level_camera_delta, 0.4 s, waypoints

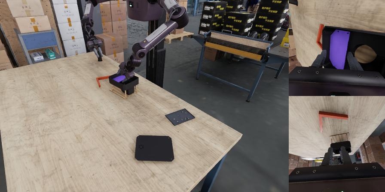R -344 444 1235, 44 71 -55, 79 0 62, 24. L -160 530 1041, -50 74 45, 55 67 -50, 60. Base. Camera 1394, 1 55 83, 100 -1 0

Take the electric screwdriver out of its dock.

R500500500 L510451491497500497500 B500500500
